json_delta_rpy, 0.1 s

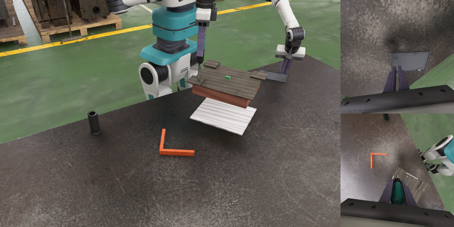R 406 -292 325, -3 -1 -100, -57 82 0, 27. L 509 306 43, -17 33 -93, -89 -45 1, 8. Base. Camera 1045 -1125 802, -56 58 -59, 72 69 0

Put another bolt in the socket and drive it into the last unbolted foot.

{"right": {"position": {"x": 0.3, "y": -0.3, "z": -1.8}, "grip": 0.00}, "left": {"grip": 0.07}}
